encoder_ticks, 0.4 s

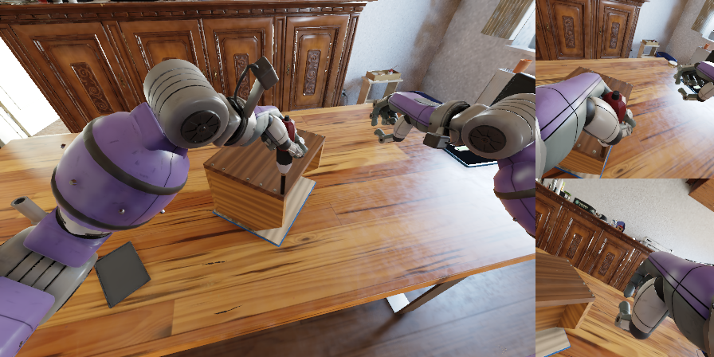R joints 29 60 13 121 50 -52 26, 539 -350 303, 52 13 -85, 85 0 52, 1, tips 18 35 107, 18 59 108, 6 43 74, -10 40 66. L joints 84 14 -50 114 47 -80 82, 467 -141 327, -15 -68 -72, -98 17 5, 0, tips 15 -42 122, 23 -46 124, 6 -48 124, -10 -44 55. Torso joints 433. Base. Head -12 44. Camera 166 -17 560, 71 -15 -69, -21 -98 0
2377,2727,2193,3422,2611,1456,2340,1,18,35,107,18,59,108,6,43,74,-10,40,66,3000,2202,1483,3349,2577,1136,2982,0,15,-42,122,23,-46,124,6,-48,124,-10,-44,55,433,0,0,2048,1910,2544

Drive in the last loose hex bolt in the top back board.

2378,2727,2192,3421,2612,1456,2340,2,18,35,106,19,60,108,6,43,74,-10,40,66,2993,2204,1481,3348,2575,1141,2981,0,20,-68,110,17,-28,113,5,-35,115,-10,-43,56,433,0,0,2048,1911,2544
